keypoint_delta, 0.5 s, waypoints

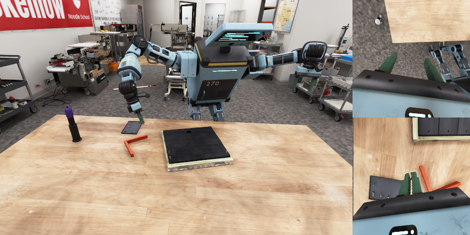R -191 508 904, 30 95 -5, 34 -15 -93, 6. L 742 337 1013, 0 100 0, -94 0 33, 71. Base. Camera 594, 0 47 88, 100 -1 0

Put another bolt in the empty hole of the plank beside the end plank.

R696476443442509481457512505 L500500500 B500500500
